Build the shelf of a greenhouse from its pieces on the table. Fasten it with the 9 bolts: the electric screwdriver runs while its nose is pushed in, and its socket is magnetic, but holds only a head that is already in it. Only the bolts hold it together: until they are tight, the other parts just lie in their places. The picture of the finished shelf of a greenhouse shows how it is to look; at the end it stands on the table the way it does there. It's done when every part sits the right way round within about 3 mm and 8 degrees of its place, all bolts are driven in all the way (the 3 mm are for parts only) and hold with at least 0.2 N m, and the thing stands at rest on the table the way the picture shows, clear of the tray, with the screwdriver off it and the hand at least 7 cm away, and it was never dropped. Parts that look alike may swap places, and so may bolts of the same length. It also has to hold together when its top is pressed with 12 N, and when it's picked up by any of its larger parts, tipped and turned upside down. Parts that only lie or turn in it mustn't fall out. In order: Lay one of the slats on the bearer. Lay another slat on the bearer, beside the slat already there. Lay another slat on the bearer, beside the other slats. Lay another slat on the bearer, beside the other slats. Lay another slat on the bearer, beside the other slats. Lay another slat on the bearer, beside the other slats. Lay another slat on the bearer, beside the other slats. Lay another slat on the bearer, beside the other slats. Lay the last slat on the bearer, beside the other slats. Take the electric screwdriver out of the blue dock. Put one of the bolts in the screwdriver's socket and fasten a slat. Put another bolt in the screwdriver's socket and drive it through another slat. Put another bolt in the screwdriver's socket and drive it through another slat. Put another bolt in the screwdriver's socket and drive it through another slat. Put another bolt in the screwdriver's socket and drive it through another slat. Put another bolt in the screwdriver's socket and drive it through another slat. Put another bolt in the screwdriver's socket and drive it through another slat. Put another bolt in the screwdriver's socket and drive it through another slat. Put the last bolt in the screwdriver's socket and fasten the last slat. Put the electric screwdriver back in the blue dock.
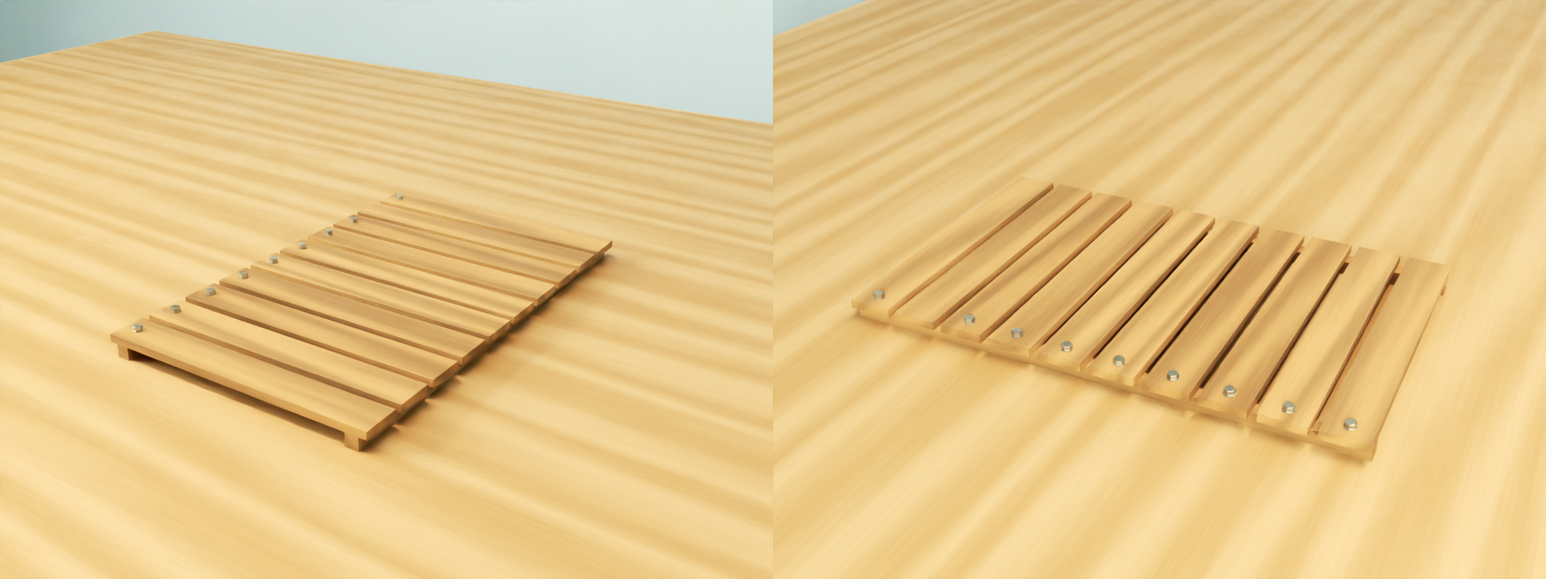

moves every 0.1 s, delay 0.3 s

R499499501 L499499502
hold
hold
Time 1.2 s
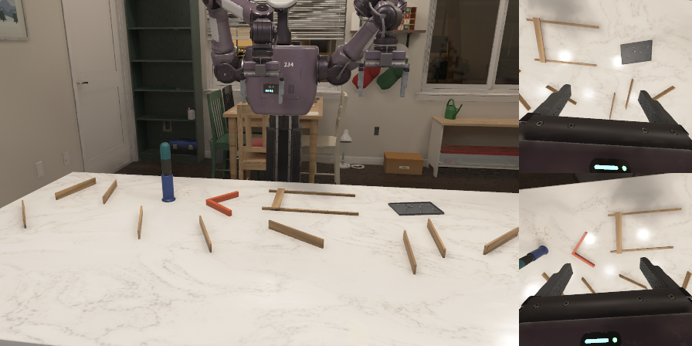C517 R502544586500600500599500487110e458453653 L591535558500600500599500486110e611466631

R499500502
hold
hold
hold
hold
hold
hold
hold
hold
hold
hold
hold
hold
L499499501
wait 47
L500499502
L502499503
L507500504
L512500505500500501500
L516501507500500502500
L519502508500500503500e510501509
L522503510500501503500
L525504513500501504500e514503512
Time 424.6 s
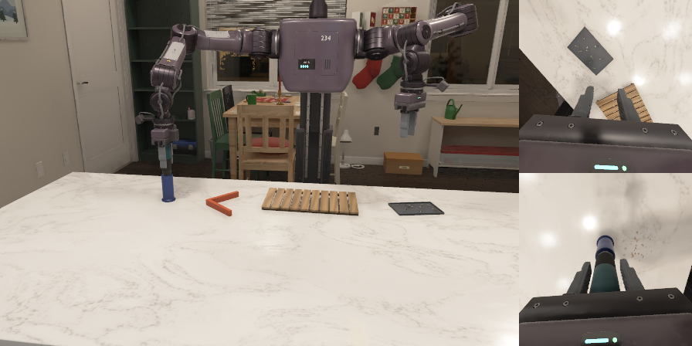C517 R421597581500600500514500599046e428493648 L613565558500600499431499427038e664479609

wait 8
R501499501500500500460
R501499501500500500460
R501499501500500500460
hold
R501499501500500501460
hold
R501498501500500500500
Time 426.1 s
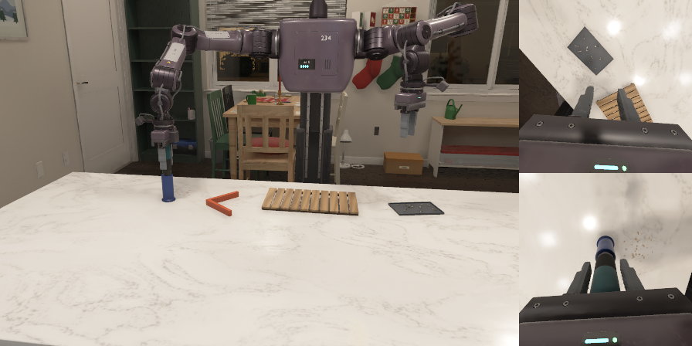C517 R421598581500600500514500599046e429493648 L613565558500600500431499427038e664479609

R500493501
R500485502
R501475502
R501465501
R500458501
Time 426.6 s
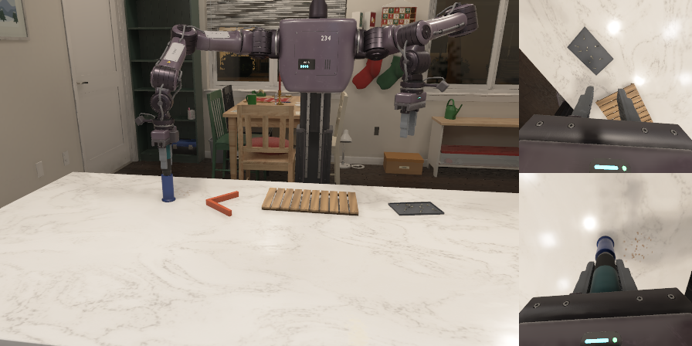C517 R420597581500600500514500599033e429493648 L613565558500600500431499427038e664479609

R501457501
R501464500
R501475500
R501487500
hold
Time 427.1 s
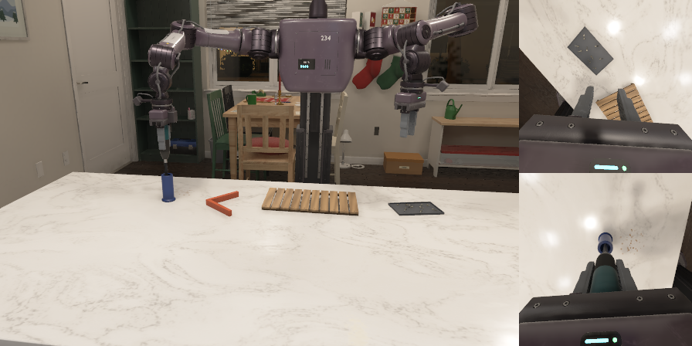C517 R420581582500600499514501599033e427489653 L613565558500600499431499427038e664479609

hold
hold
hold
hold
hold
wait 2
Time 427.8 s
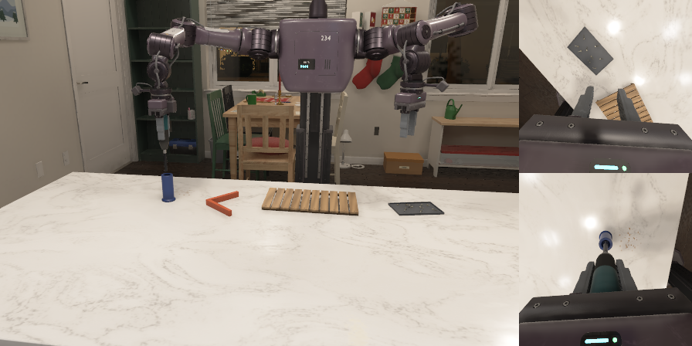C517 R420573581500600500514500599033e427487653 L613565558500600500431499427038e664479609

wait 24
R501496501 L501500501500500500495
R502492501 L502503502500502500500
R506488500 L504506503500504500500
R516485498 L506510504500506500500
R527485495 L507514505500507500500
R539490491e505492486 L508516506500508500495
R547495488e508487481 L508517506500509501500
R552497487 L507517505500509501495
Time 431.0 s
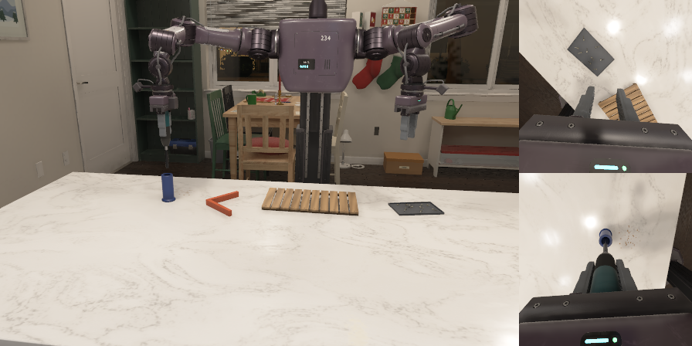C517 R423569581500600500514500599033e427486653 L614568558500600500427500431033e665480609

R553497488 L507517505499509500500
R552498488e513493473 L506516506499509500495
R551499487 L506516507500509500500
R551498487e520487469 L507517506500509500496
R551498487 L507517504500509500495
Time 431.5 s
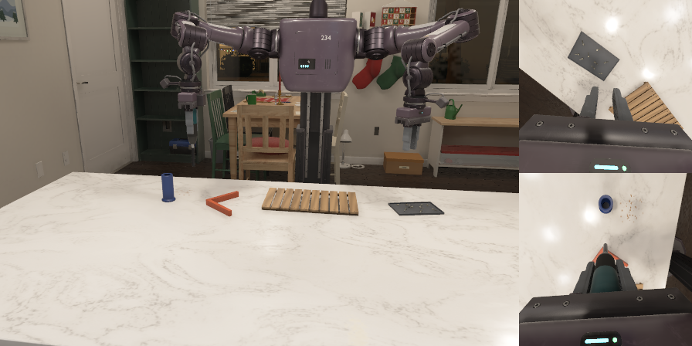C517 R448566575500600500514500599033e431482645 L617577561500600500417500444023e667484611

R550497487e523492469 L507516505500509500500
R550498488 L507516506500509500500
R550497487e529494469 L507516506500509500500e503512501
R550497488e534489470 L506516506500509500500
R550496486 L506516507499509500500e503512502
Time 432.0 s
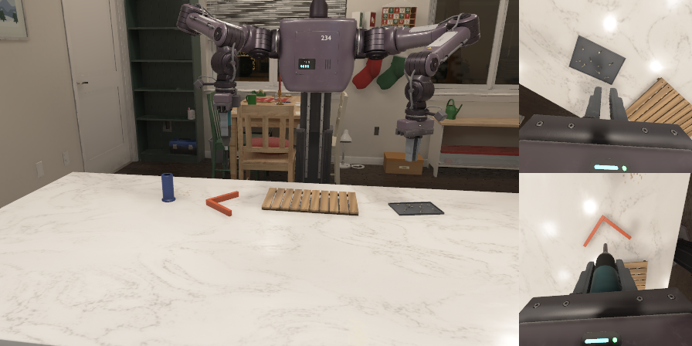C517 R476567568500600500514500599033e441477630 L621587564500600500408500460013e669487611

R549496485 L506516507499509500500
R549498487 L506516507500509500500
R547498488 L506515505500508500500e501511501
R544497488e539501480 L505515505500508500500
R539496490 L504513506500508500500e501510500
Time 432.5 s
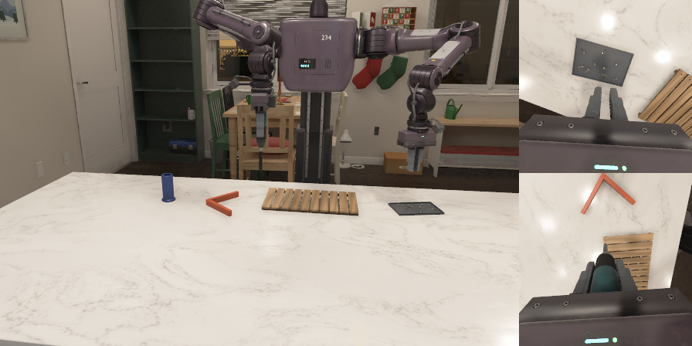C517 R504566560500600500514500599033e459473615 L624596567500600500403500476013e671493613

R529496493 L503509504499506500500
R518499499 L502507504500503500500
R507497500
hold
L499499501
